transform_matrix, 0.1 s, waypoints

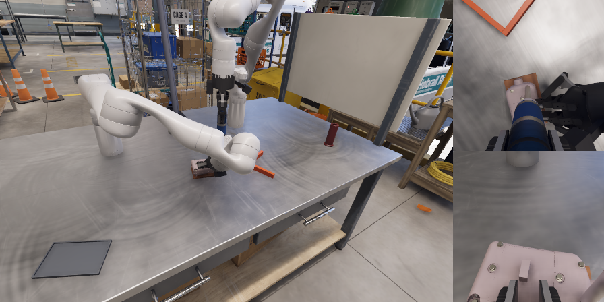R 419 -35 61, -79 10 -61, 13 99 1, 19. L 412 15 243, 1 0 -100, 87 -50 1, 33. Camera 1053 -381 554, -71 47 -52, 52 85 6
right matrix: -0.606 0.127 -0.785 0.419 0.072 0.992 0.105 -0.035 0.792 0.007 -0.610 0.061; gripper: 0.019
left matrix: 0.498 0.867 0.010 0.412 0.867 -0.499 0.002 0.015 0.007 0.008 -1.000 0.243; gripper: 0.033

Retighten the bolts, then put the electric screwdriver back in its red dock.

right matrix: -0.610 0.140 -0.780 0.417 0.087 0.990 0.110 -0.036 0.788 -0.001 -0.616 0.051
left matrix: 0.501 0.865 -0.004 0.411 0.865 -0.501 -0.002 0.013 -0.004 -0.002 -1.000 0.252; gripper: 0.020
